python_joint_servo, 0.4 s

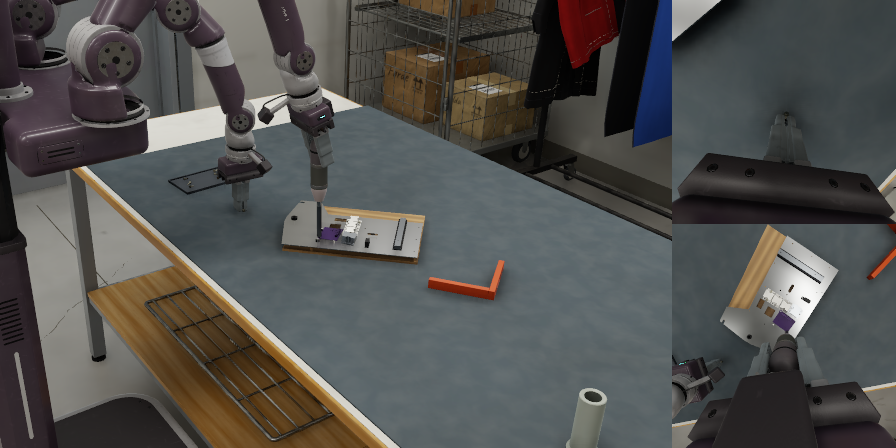R joints 4 33 24 104 -4 3 5, 484 -222 213, 28 -2 -96, -8 -100 0, 36. L joints -24 63 43 55 -8 21 118, 438 35 13, 0 6 -100, -100 6 1, 2. Torso joints 819. Base. Camera -435 -1485 845, 54 71 -45, 80 -60 2
right.servo_j([0.076, 0.578, 0.414, 1.812, -0.068, 0.056, 0.079])
right.gripper.move(0.036)
left.servo_j([-0.417, 1.094, 0.744, 0.955, -0.146, 0.370, 2.061])
left.gripper.move(0.002)
torso.move(0.819)
base.move(0.000, 0.000, 0.000)

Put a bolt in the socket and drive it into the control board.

right.servo_j([0.074, 0.603, 0.407, 1.791, -0.046, 0.080, 0.061])
right.gripper.move(0.027)
left.servo_j([-0.417, 1.095, 0.742, 0.953, -0.145, 0.372, 2.060])
left.gripper.move(0.000)
